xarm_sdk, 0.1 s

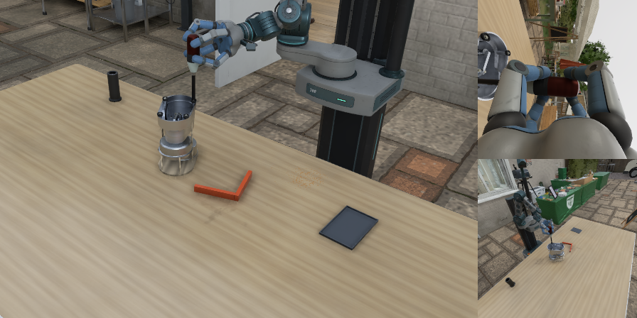R 602 -186 351, 94 -32 -8, -17 -67 72, 43, tips 0 -31 155, 29 0 155, 0 32 155, -32 0 155. Base. Camera 1651 741 888, -68 -49 -54, -60 80 3
arm.set_servo_cartesian([602.4, -186.1, 351.3, 96.1, -43.7, 67.0])
arm.set_gripper_position(230)
arm.move_thumb(0.0, -30.7, 155.4)
arm.move_index(29.0, 0.0, 155.4)
arm.move_middle(0.0, 31.7, 154.8)
arm.move_ring(-32.5, 0.0, 155.3)
base.move(0.0, 0.0, 0.0)

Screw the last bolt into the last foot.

arm.set_servo_cartesian([602.3, -186.0, 348.3, 96.3, -43.8, 66.9])
arm.set_gripper_position(151)
arm.move_thumb(-1.0, -7.5, 144.0)
arm.move_index(6.5, -12.0, 144.6)
arm.move_middle(-12.0, 9.8, 144.8)
arm.move_ring(6.5, -10.0, 132.3)
